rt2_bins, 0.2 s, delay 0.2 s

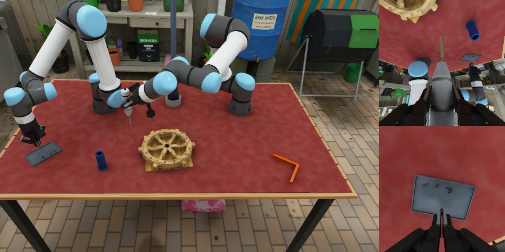R 445 -657 70, -1 0 -100, 85 -53 0, 2. L 466 -183 330, -45 -61 -65, 80 -60 1, 37. Camera 1388 25 1001, -76 5 -65, 3 100 4

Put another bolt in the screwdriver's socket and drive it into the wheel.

0 133 145 145 145 134 149 254 135 105 128 128 127 125 174
